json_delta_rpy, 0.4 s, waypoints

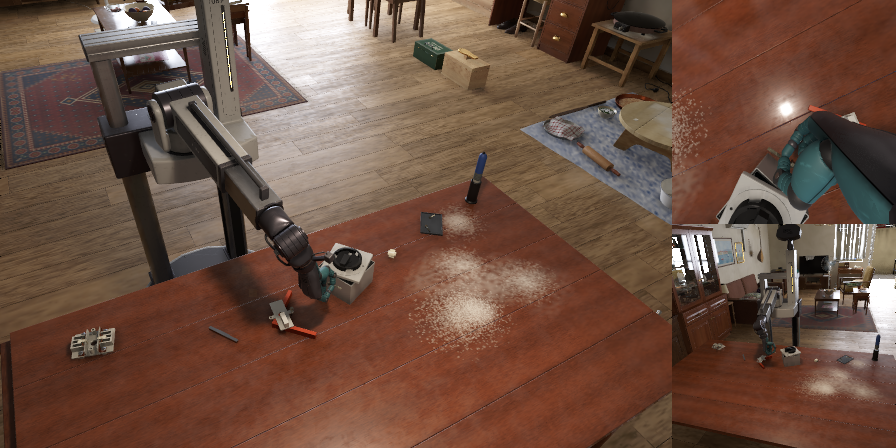R 686 206 889, -20 81 -56, 41 -45 -79, 0, tips 18 41 104, 20 54 103, 7 33 75, -8 29 68, -18 31 61. Base. Camera 1476 -261 1919, -65 38 -66, 48 88 3

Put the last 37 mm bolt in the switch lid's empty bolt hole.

{"arm": {"position": {"x": 2.3, "y": -19.9, "z": -3.8}, "rotation": {"roll": 3.3, "pitch": 5.7, "yaw": -6.5}, "thumb": {"thumb_x": 0.1, "thumb_y": 2.1, "thumb_z": -1.1}, "index": {"index_x": 1.0, "index_y": -2.9, "index_z": -2.1}, "middle": {"middle_x": 0.0, "middle_y": 0.1, "middle_z": 0.1}, "ring": {"ring_x": -0.5, "ring_y": 0.0, "ring_z": -0.8}, "little": {"little_x": 1.1, "little_y": 0.1, "little_z": 0.6}}, "base": {"forward": 0.0, "left": -0.1, "turn_left": 0.0}}
